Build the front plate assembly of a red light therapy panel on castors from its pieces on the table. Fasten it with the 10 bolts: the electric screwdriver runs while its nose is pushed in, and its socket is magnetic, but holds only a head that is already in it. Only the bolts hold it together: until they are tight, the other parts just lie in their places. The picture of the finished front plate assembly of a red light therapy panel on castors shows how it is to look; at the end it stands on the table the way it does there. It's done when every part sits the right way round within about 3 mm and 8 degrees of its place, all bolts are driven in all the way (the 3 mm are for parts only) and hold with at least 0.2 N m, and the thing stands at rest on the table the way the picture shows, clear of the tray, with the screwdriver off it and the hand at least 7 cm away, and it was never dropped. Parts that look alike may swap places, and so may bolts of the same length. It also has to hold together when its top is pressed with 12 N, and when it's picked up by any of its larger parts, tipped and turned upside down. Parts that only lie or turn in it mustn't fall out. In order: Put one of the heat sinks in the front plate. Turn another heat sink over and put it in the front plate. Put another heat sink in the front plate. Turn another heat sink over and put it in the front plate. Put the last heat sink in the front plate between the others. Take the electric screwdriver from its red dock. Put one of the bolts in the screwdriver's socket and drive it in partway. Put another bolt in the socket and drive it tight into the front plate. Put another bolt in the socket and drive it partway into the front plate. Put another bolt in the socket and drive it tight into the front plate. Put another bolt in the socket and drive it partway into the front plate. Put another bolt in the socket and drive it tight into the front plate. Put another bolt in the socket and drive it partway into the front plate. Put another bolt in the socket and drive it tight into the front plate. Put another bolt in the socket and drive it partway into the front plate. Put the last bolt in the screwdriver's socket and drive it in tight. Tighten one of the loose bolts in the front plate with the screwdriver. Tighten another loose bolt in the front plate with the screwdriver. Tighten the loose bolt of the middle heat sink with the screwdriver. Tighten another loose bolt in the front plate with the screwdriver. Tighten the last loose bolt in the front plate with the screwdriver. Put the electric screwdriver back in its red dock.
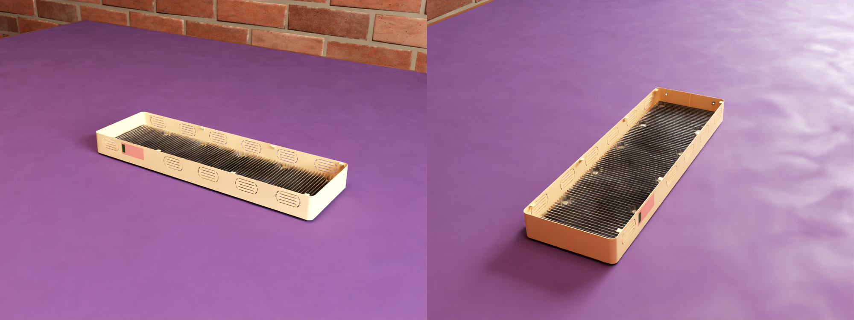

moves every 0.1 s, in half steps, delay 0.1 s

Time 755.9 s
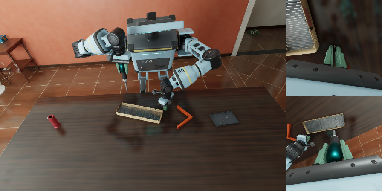C544 R461640445500600499404500526034e398615478 L523721441500600500562500579008e592637461

hold
hold
hold
hold
hold
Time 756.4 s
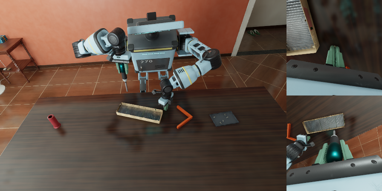C544 R461640445500600499404500526034e398615478 L523721441500600500562500579002e592637461

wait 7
R504500501 L500496500
R513502499 L500490500
R527506500 L500482500500500503500
R539510501 L502478501503498507500
R549514500 L502476501506494516500
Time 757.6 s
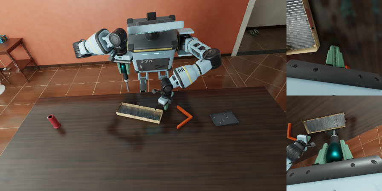C544 R464641445500600499404500526034e400615477 L523719441499600500562500579002e592636461

R554514499 L502476501509492526500
R560514498 L502482504513490536500
R560514501 L503488507519486545500
R560514501 L504488505521484549500
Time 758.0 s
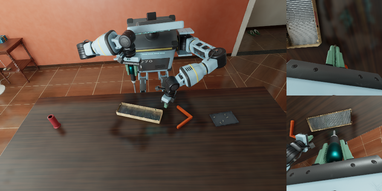C544 R475644445500600499404500526034e408614472 L523714441481598507556506582002e603638465

R560512501 L505486503520484551500
R560512501 L505484503522486552500
R559512500 L505484503523488551500e550556540
R559514500 L505484503526488550500
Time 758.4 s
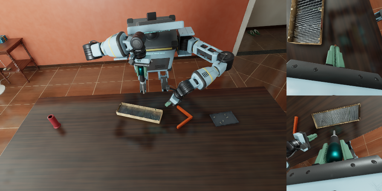C544 R489647445499600499404500526034e418614468 L524711442444581517543511590002e619651473

R558514502 L506482502527488548500
R559516503 L505484503527490548500
R562516502 L505484503526492546500
R562516499 L499486504522494538500
